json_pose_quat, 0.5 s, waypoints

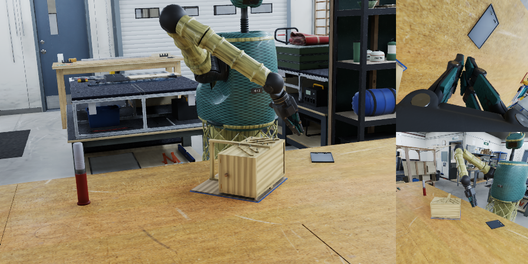R 668 -14 175, -8 49 -87, 1 87 49, 6. Base. Camera 2424 -895 626, -94 25 -22, 26 96 -5
{"arm": {"position": [0.668, -0.014, 0.175], "rotation": [0.038, 0.003, -0.966, -0.254], "gripper": 0.006}, "base": [0.000, 0.000, 0.000]}

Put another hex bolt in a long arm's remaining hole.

{"arm": {"position": [0.738, -0.107, 0.224], "rotation": [0.119, -0.213, -0.885, -0.397], "gripper": 0.004}}
